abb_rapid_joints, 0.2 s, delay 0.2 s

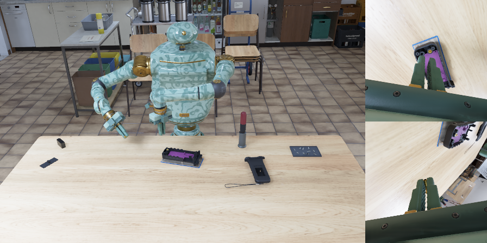R joints -18 64 15 123 -99 56 -4, 417 -301 124, 46 64 -62, -18 74 65, 5. L joints 98 -5 -92 81 -126 107 -86, 442 -98 157, 0 0 -100, -67 74 0, 7. Torso joints 273. Base. Camera 1987 142 1078, -87 -7 -48, -6 100 -4
T_ROB_R: MoveAbsJ [-17.6,63.5,15.0,123.3,-99.2,56.5,-4.4], vmax, fine, tool0;
T_ROB_R: g_MoveTo 5.3;
T_ROB_L: MoveAbsJ [97.5,-4.7,-91.8,81.3,-126.3,106.7,-85.6], vmax, fine, tool0;
T_ROB_L: g_MoveTo 6.7;
Set_torso [273.3];
Set_base [0.0,0.0,0.0];

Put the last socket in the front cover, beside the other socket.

T_ROB_R: MoveAbsJ [-10.1,50.8,1.5,128.0,-97.4,42.6,-35.6], vmax, fine, tool0;
T_ROB_R: g_MoveTo 0.4;
T_ROB_L: MoveAbsJ [98.3,-7.5,-85.4,79.6,-131.4,116.0,-48.2], vmax, fine, tool0;
T_ROB_L: g_MoveTo 8.4;
Set_base [0.0,0.1,0.0];
